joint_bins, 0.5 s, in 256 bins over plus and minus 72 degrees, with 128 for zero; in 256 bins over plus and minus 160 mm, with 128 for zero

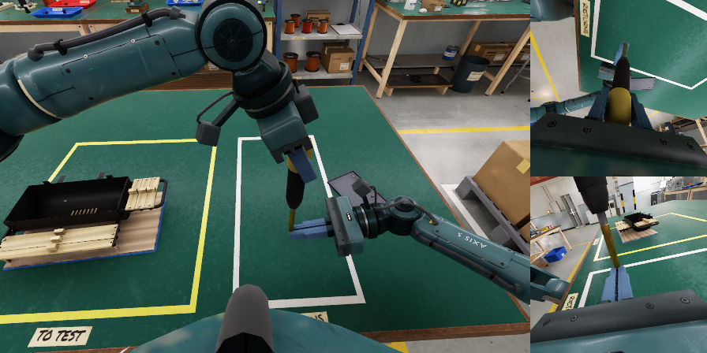R joints 25 49 -50 99 -47 51 -93, 393 -82 81, 0 98 -20, 100 0 0, 2. L joints 90 17 -76 104 92 -78 3, 394 -79 267, 4 -43 -90, 100 10 0, 35. Torso joints 359. Base. Camera 111 -5 529, 70 -4 -71, -6 -100 0

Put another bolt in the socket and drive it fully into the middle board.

128 128 128 128 127 128 129 27 128 128 128 128 128 128 128 0 128 128 128 128
